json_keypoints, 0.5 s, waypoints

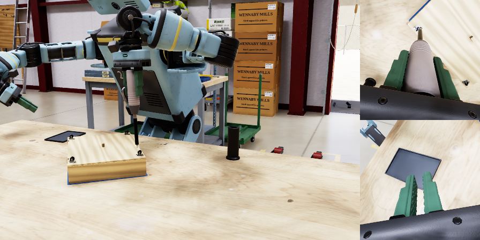R 506 -165 900, -65 42 -63, 62 77 -13, 11. L 498 384 1011, 1 5 -100, -2 -100 -5, 33. Base. Camera 1254 1145 1168, -77 -60 -22, -61 79 -1
{"right": {"points": [584.7, -215.5, 975.3, 496.8, -176.6, 901.8, 515.8, -153.0, 897.9]}, "left": {"points": [496.9, 377.5, 1131.1, 497.5, 357.2, 1009.9, 498.4, 410.3, 1012.7]}, "base": [0.0, 0.0, 0.000]}

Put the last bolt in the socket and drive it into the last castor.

{"right": {"points": [584.2, -215.5, 975.4, 496.6, -176.8, 901.5, 515.6, -153.3, 897.6]}, "left": {"points": [497.0, 376.6, 1129.1, 498.3, 372.7, 1008.8, 498.7, 393.2, 1009.8]}}
